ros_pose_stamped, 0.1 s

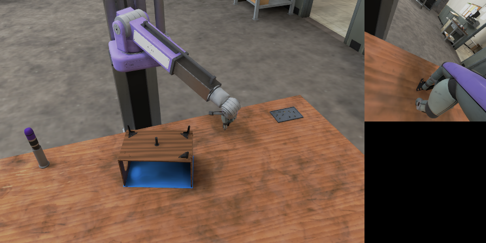R 509 349 32, -1 0 -100, -91 41 1, 8, tips 15 29 122, 15 67 123, 6 36 86, -9 32 78, -18 32 70. Base. Camera 1567 -169 1031, -74 20 -64, 29 96 -3
pose: {position: {x: 0.5094, y: 0.3488, z: 0.0321}, orientation: {x: 0.545, y: -0.838, z: -0.002, w: 0.002}}
gripper: {position: 0.0080}
thumb: {thumb_x: 0.0153, thumb_y: 0.0285, thumb_z: 0.1224}
index: {index_x: 0.0153, index_y: 0.0669, index_z: 0.1228}
middle: {middle_x: 0.0058, middle_y: 0.0362, middle_z: 0.0863}
ring: {ring_x: -0.0085, ring_y: 0.0315, ring_z: 0.0783}
little: {little_x: -0.0181, little_y: 0.0321, little_z: 0.0700}
base: {forward: 0.0000, left: 0.0000, turn_left: 0.000}

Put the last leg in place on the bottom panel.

pose: {position: {x: 0.5095, y: 0.3486, z: 0.0321}, orientation: {x: 0.545, y: -0.838, z: -0.001, w: 0.001}}
thumb: {thumb_x: 0.0155, thumb_y: 0.0286, thumb_z: 0.1224}
index: {index_x: 0.0148, index_y: 0.0662, index_z: 0.1228}
middle: {middle_x: 0.0058, middle_y: 0.0362, middle_z: 0.0857}
ring: {ring_x: -0.0084, ring_y: 0.0314, ring_z: 0.0778}
little: {little_x: -0.0179, little_y: 0.0323, little_z: 0.0706}
base: {forward: 0.0000, left: -0.0001, turn_left: 0.000}
